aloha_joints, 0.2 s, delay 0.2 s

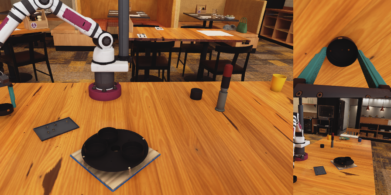R joints 64 49 87 -13 50 62, 204 -416 39, 1 -1 -100, 66 -75 1, 72. Camera 1101 59 519, -89 13 -44, 13 99 4
[1.115, 0.855, 1.526, -0.234, 0.881, 1.078, 0.90]

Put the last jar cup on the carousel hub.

[0.981, 0.747, 1.654, -0.220, 0.862, 0.764, 0.78]
